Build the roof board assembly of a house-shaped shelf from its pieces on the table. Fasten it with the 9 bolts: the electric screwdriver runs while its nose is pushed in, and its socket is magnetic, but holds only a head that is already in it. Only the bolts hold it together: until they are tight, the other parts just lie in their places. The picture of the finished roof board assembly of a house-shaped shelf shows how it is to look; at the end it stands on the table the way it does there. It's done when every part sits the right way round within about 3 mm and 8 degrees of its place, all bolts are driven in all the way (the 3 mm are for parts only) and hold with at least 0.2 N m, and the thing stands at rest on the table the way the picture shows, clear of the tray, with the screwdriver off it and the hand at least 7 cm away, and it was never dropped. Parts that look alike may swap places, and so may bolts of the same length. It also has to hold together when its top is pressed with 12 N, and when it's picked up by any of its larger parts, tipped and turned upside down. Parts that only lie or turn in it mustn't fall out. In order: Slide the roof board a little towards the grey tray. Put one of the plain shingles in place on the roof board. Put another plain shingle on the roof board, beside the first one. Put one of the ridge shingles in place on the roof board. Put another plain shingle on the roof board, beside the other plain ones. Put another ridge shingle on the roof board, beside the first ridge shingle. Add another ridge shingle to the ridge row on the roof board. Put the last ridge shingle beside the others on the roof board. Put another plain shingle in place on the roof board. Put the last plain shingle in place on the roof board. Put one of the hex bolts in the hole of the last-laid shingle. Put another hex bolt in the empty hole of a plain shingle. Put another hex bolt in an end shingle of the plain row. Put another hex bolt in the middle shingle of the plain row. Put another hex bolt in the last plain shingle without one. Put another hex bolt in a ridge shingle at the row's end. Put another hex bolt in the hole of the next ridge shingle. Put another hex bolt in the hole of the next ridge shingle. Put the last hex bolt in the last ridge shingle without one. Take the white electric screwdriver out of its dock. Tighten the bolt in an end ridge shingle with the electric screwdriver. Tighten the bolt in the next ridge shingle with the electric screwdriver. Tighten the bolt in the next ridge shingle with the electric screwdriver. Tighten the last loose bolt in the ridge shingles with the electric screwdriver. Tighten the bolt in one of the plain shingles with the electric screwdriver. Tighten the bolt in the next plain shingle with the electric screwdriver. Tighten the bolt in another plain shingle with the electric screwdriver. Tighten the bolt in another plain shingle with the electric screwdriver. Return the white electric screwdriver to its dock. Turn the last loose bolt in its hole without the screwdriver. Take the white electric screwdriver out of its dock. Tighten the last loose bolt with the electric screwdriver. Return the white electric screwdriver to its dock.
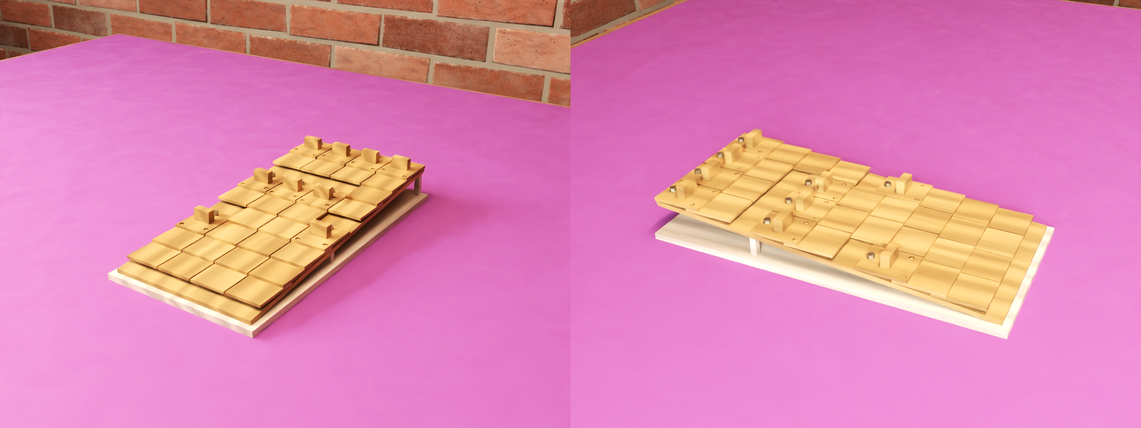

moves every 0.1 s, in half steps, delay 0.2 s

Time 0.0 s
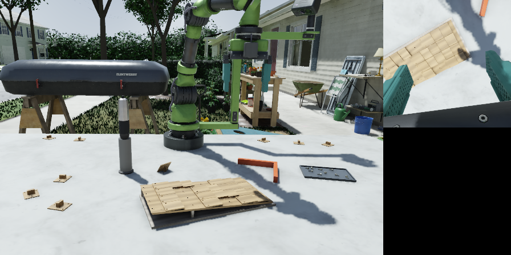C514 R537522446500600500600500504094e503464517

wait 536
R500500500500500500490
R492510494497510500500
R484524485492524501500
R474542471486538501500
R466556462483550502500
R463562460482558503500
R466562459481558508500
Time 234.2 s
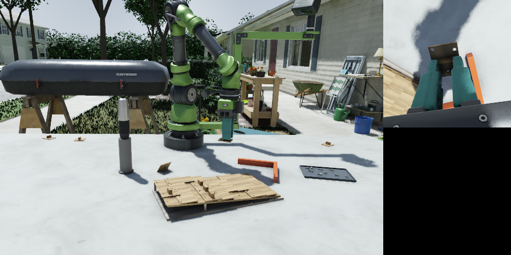C514 R529565480500600500543500590017e485461524

R458498432499562502500
R460500429500562500500
R461500427500564500500
R464500427499564502500e483522455
R467500427499564502500
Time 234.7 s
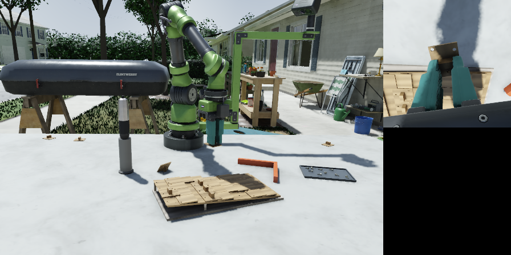C514 R517564462500600501586499550017e481464516

R466502428500564500500
R467502427498564499500
R468502425497564500500
R469502423499564502500
R466500421500564500500
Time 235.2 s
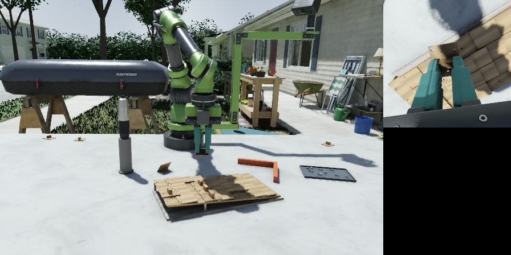C514 R508564442500600501600500492017e478470503

R464498421500564500500
R462498423499562502500
R464500424497562500500
R465504423498564499500e499550450
R467512427500560500500
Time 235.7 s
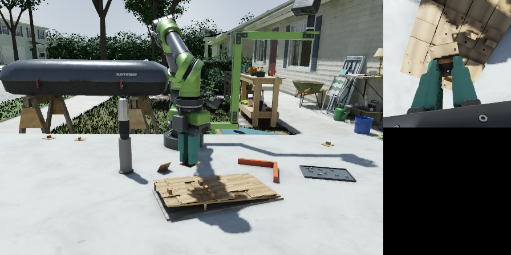C514 R498564421500600501577501437017e479479491

R469524436499550502500
R480534455497534500500
R491544480498518499500
R499540494
R500526500
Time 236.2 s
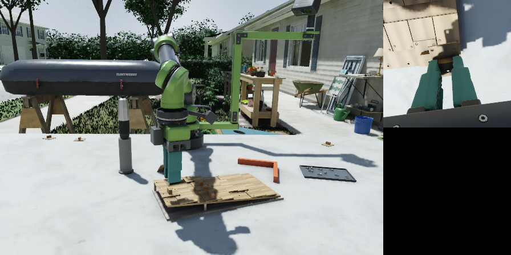C514 R490569403500600500538500407017e480494478

R500512500499498502500
R500508500
hold
R500502500
hold
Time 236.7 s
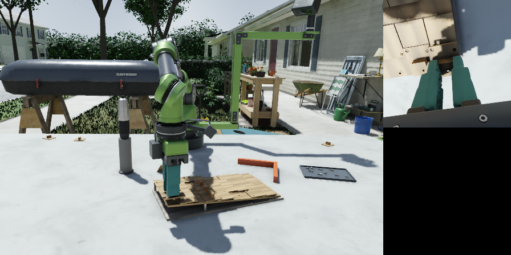C514 R490576403500600500536500407017e480496477

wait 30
R500506500
R500510500
R499510502
R497508500
R498508499
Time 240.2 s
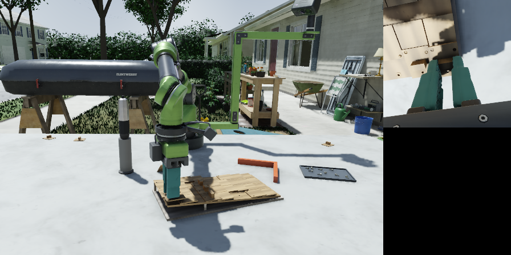C514 R490577403500600500536500407017e480497476

R501506498
R501506498
R500506500
hold
R500504500
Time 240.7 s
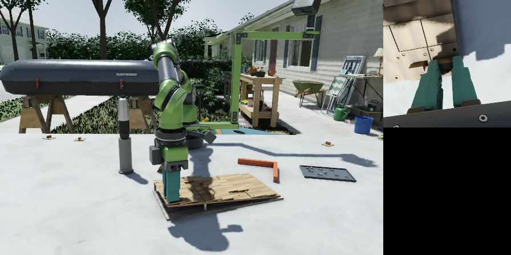C514 R490579403500600500536500407017e480497476

hold
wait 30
R499504502
hold
hold
hold
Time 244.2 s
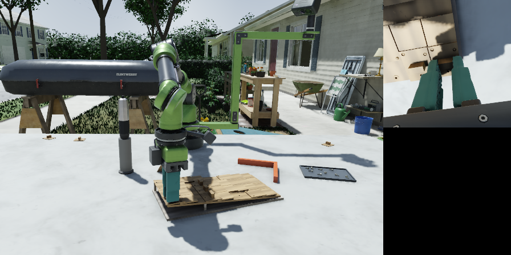C514 R490579403500600500536500407017e480497476

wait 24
R499504502500502500509
hold
R499502502
hold
hold
hold
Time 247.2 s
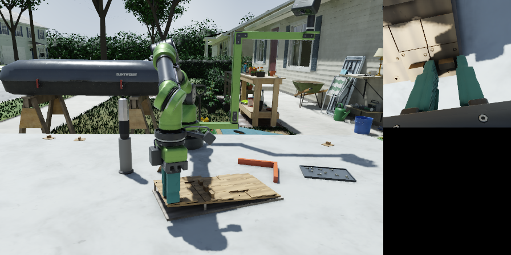C514 R489579403500600500535500406026e480497476

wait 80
R497484500
R493460502500500500506
R469450516
R438456535
R415468544500502500500e453460542
R406480545
